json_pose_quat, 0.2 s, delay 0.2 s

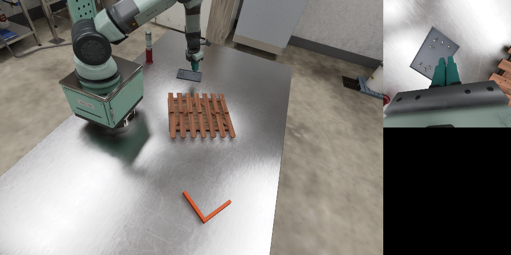R 237 454 85, 12 20 -97, 87 -49 0, 6. Camera 527 -560 773, -16 64 -75, 92 37 12
{"arm": {"position": [0.237, 0.454, 0.085], "rotation": [0.059, -0.858, -0.500, -0.103], "gripper": 0.006}}

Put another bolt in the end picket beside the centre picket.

{"arm": {"position": [0.264, 0.438, 0.100], "rotation": [0.078, -0.897, -0.395, -0.183], "gripper": 0.000}}
